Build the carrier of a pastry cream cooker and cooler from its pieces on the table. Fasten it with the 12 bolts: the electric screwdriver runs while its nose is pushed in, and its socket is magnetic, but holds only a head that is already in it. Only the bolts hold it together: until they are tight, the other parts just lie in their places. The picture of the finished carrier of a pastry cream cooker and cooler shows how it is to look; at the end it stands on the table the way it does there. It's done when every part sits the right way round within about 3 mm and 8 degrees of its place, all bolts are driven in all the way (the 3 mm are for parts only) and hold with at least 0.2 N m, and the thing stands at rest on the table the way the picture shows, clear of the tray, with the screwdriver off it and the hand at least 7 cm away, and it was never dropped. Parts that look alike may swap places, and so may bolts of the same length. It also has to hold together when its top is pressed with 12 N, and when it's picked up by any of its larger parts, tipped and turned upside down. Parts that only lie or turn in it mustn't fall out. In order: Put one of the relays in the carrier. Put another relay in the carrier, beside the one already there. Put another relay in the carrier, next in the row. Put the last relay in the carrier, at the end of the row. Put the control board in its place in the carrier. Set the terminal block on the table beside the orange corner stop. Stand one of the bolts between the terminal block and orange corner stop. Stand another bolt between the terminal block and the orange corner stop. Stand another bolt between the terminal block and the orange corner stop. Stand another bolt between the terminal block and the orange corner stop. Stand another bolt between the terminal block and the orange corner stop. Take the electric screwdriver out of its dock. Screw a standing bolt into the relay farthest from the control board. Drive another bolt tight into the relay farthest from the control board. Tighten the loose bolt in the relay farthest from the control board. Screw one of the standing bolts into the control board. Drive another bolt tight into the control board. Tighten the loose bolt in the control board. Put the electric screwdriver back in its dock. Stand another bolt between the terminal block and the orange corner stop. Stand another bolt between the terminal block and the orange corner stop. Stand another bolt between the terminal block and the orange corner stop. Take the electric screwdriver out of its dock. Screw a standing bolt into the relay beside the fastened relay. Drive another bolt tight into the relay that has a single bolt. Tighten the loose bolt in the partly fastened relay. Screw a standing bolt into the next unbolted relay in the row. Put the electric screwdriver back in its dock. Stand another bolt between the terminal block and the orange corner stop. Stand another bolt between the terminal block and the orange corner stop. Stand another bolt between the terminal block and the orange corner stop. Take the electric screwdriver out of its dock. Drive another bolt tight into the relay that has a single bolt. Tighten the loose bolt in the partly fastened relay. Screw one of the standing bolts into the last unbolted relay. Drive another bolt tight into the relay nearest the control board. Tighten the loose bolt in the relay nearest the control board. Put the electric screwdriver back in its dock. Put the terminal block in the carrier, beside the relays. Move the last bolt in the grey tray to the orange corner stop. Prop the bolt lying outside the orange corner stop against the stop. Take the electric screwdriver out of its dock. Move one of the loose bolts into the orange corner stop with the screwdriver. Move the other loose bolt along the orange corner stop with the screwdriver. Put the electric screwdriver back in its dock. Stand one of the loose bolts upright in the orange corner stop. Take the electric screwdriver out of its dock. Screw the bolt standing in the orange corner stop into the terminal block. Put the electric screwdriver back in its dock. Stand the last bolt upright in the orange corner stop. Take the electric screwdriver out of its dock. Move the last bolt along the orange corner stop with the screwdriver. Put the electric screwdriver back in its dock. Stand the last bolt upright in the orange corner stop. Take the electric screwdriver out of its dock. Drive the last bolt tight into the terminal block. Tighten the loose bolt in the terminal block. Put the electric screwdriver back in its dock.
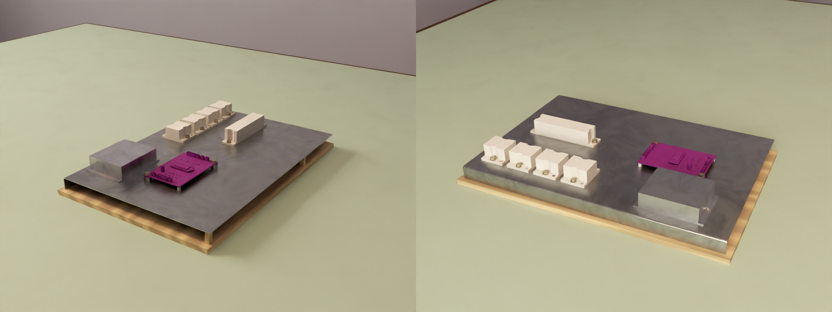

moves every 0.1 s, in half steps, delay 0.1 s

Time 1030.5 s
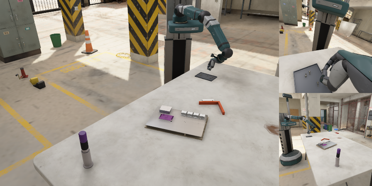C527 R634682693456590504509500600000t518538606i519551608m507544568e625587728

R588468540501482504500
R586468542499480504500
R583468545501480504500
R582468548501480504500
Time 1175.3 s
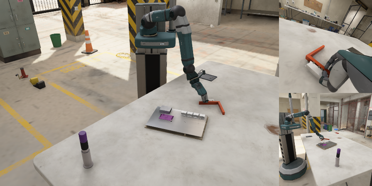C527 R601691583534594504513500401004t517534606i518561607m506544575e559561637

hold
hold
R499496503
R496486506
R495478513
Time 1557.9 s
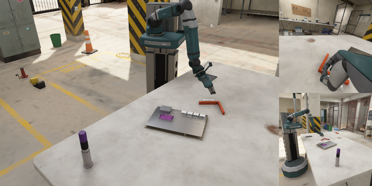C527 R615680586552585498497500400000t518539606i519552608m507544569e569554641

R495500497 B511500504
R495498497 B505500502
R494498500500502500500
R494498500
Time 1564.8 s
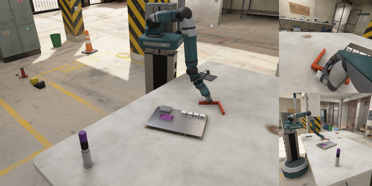C527 R611691582552585498495500400000t518539606i519552608m507544569e569564634

Rt500499500i500501500
Rt500497500i500503500
hold
Rt500499500i499505500m500500502
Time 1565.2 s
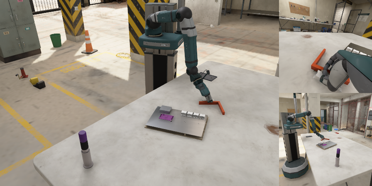C527 R611691582552585498495500400000t517537606i519554608m507544569e569564634

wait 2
Rm499500502
Rm499500502
hold
Rm500500502
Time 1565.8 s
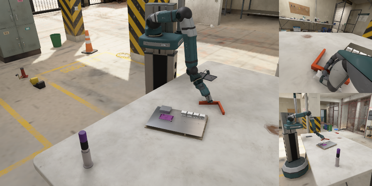C527 R611691582552585498495500400000t518537606i518557608m506544572e569564634

Rt500495500i499505500m500500502
Rt500494501
Rt500495500
hold
hold
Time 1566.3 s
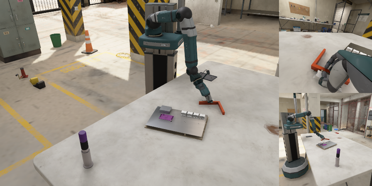C527 R611691582552585498495500400006t517532607i518562608m506544574e569564634

hold
R500498500
R497488505
R495478512
R494476522
R491480529500498500500
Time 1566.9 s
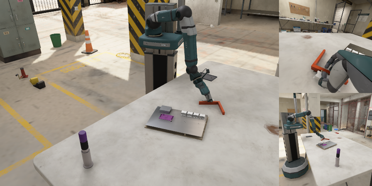C527 R610688584552585498495500400007t517532606i518562608m506544574e568559636

R494488522
hold
hold
hold
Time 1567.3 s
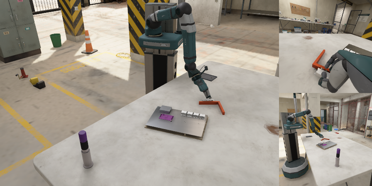C527 R609686588552585498496500400007t517532606i518562608m506544574e568557636

hold
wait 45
R501500496t500505500i501495500
R507508481
R512514470i501495500
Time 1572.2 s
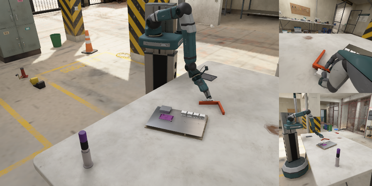C527 R610687586552585498496500400002t517535606i518559608m506544574e568559636

R510518475i500494500
R505518488i500495500
R501508496t500501500i500494499
Rt500499499i500498498
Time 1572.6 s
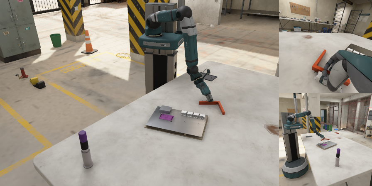C527 R612690583552586498496500400000t517537606i519554608m506544574e569563635

Rt500501499i500498498m500500498
Ri500498499m500500497
Rm500500497
Rm500500497
Rt500501500i500499500
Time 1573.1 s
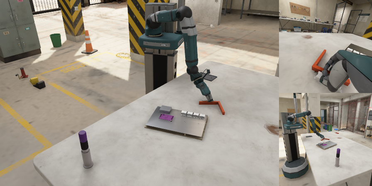C527 R612690583552586498496500400000t517537606i519551607m506544570e569562635

Ri500499500m500500498
Rt500502500
Ri500499500
hold
Ri500498499
Rt500502499
hold
hold
hold
R499500498
hold
R498500499500500500500
hold
hold
R500500500
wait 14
R498502501
R498506501
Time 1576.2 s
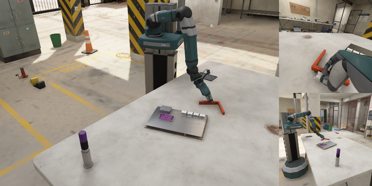C527 R611690582552586498496500400000t517538606i519550607m506544569e568563635

R500506500
R500504500
hold
hold
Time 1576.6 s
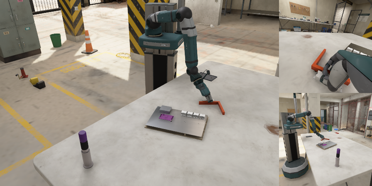C527 R611691582552586498496500400000t517538606i519550607m506544569e569564634

hold
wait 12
R500496500
R497486505t501500500i500502500m500500501
R495476512t500497500i499507500m500499503
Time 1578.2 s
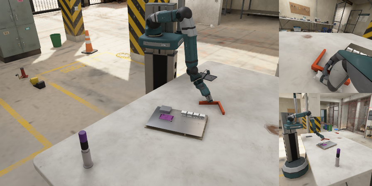C527 R611691582552586498496500400000t517538606i519550607m506544569e569563634

R492474523t500495501i498510501m500499504
R489478530i499508501m500499504
R493488521m500500502
Rt500499500m500501502
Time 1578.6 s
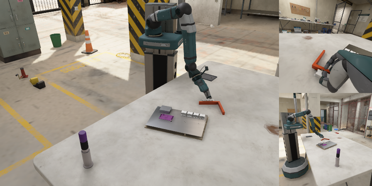C527 R609685587552585498496500400002t517534607i518560608m506543573e568558636

hold
R502500499500500500500
R501500502
hold
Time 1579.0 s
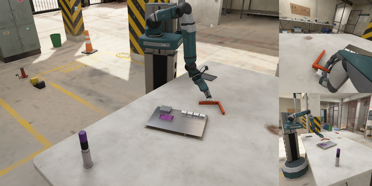C527 R609685587552585498496500400003t517534607i518560608m506544574e568557637

R500500500
hold
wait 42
R501494504495494505500
R503486510490482515500
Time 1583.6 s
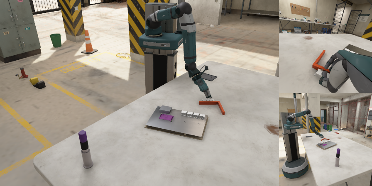C527 R609685588551586498498499400003t517534607i518560608m506544574e568557637

R504476515482470524500
R507470517477460531500
R509468518474456534500
R508466521472456535500
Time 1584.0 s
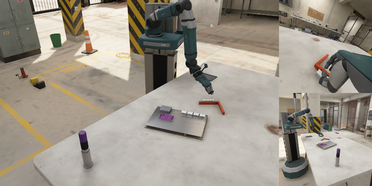C527 R610680591532595494527485405003t517534607i518560608m506544574e568550640

R508466523472454535500
R509468525472456535500
R506470523472456535500
R506472523472456535500
